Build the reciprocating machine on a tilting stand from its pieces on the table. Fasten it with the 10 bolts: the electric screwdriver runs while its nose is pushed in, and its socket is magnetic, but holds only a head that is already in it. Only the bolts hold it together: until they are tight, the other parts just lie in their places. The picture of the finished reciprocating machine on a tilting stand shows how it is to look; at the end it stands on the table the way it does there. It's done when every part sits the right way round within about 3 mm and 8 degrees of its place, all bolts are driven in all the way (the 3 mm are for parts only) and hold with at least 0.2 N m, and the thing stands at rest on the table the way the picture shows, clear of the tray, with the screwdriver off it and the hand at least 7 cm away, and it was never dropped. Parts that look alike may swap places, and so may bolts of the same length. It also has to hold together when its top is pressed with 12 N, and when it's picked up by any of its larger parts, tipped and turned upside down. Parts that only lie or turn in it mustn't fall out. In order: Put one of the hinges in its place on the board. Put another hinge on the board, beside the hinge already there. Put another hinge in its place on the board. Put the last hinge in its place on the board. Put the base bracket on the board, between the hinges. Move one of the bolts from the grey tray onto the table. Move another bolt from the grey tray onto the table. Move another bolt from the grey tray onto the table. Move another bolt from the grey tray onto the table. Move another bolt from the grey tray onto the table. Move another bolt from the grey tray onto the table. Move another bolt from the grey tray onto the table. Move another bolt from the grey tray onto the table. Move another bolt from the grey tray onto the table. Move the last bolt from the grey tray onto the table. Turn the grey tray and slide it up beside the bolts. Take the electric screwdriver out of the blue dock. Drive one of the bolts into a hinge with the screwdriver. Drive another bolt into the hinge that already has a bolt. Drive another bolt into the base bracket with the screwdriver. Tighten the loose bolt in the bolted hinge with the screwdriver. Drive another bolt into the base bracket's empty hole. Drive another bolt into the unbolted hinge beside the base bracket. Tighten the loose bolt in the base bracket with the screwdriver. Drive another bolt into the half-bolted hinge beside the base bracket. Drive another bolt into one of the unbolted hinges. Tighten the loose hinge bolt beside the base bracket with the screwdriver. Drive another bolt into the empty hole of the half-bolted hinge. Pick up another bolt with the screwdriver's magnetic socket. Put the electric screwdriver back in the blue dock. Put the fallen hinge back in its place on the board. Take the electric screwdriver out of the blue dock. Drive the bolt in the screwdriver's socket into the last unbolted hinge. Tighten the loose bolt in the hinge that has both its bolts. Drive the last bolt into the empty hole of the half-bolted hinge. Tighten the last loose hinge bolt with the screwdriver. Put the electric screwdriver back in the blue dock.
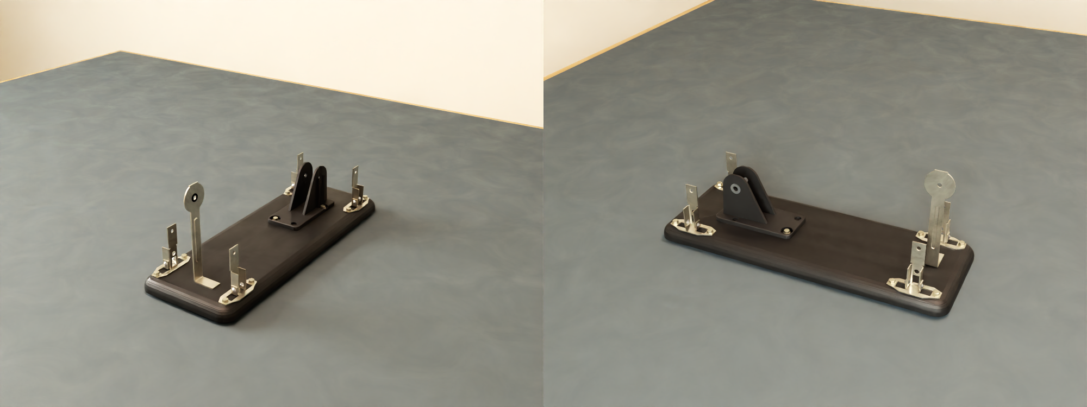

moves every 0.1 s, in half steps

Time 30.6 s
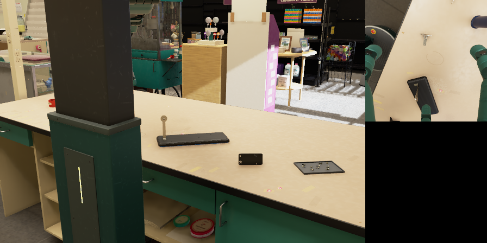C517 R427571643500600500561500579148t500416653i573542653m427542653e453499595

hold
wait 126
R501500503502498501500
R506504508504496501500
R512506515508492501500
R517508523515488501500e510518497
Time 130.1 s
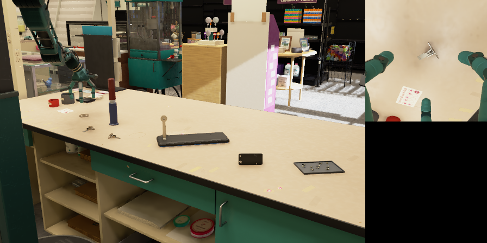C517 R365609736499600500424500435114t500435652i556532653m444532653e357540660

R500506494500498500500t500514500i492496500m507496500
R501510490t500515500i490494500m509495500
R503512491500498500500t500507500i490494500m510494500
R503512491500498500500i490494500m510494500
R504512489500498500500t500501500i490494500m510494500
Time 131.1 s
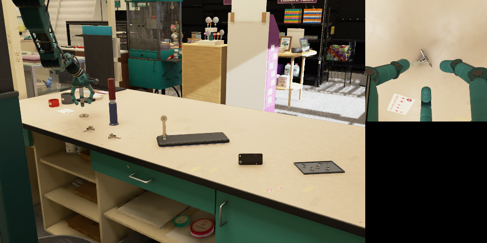C517 R367615731499600500426500432052t500463652i528516653m471516653e358546655

R504510489500498500500t500512500i489494500m511494500
R504512489500498500500t500512500i495497500m505497500
R504512489500498500500t500507500m503499499
R503510492500498500500t500507498i490494496m511494496
R501506496t500513494i479488490m521488490
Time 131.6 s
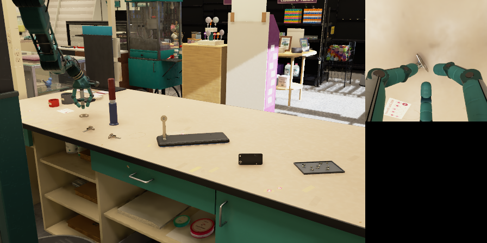C517 R368618729499600500428500431024t500477651i517510651m483510651e359548652

Rt500518491i475485485m525485485
Rt500513495i485491491m516491491
Rt500492505i513508506m487507506
Rt500488507i513508507
hold
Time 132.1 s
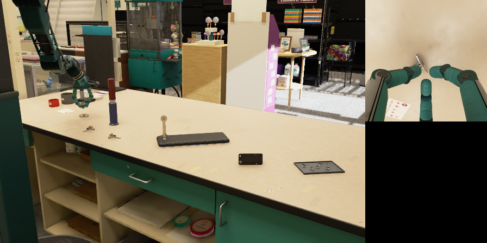C517 R368618728499600500428500431020t500480652i516509651m485509651e359548652

hold
Rm498501501
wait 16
R499506497
R497520497
R492532497500502500500
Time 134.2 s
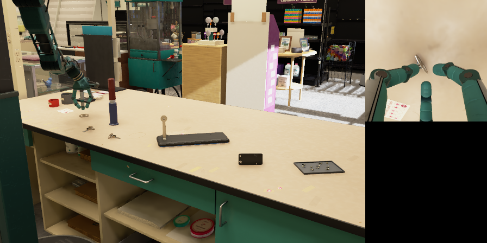C517 R368619728499600500428500431027t500478653i519511653m481511652e359548652

R492536499
R494532500
R498524499
R500516500
R500508500
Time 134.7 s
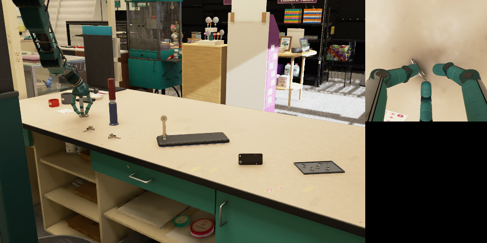C517 R366627728499600500427500432027t500478652i519511653m481511652e358545655

R501506496
R500506494500502500500
R501506490
R501506490
R501506490
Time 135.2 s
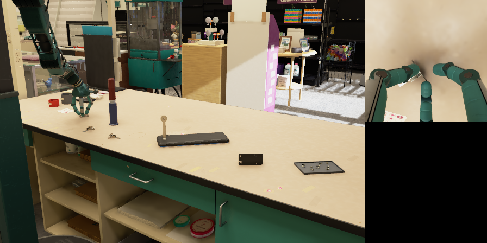C517 R367628727500600501426500432027t500478652i519511653m481511652e358547653

R503504492
R503502492
R503502492
R503504492
R502506494
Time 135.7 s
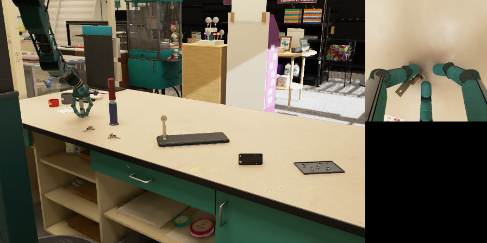C517 R367629725499600500426500432027t500478653i519511653m481511652e359549651

R501506496
R501506496
R501506496
hold
hold
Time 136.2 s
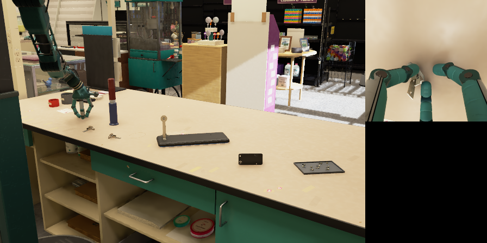C517 R367630724499600500426500432027t500478653i519511653m481511652e359549650

hold
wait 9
R500492500
R500476500
R499458502
R497442509
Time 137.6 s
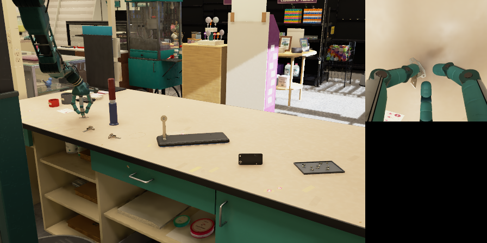C517 R367624724499600501426500432027t500478653i519511653m481511652e359550648

R495440520
R493454525
R494472523
R497486514
hold
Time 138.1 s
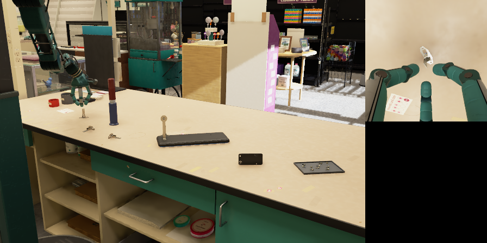C517 R366615729500600500427500432027t500478653i519511653m481511652e358548652

hold
hold
hold
hold
hold
hold
R500500500
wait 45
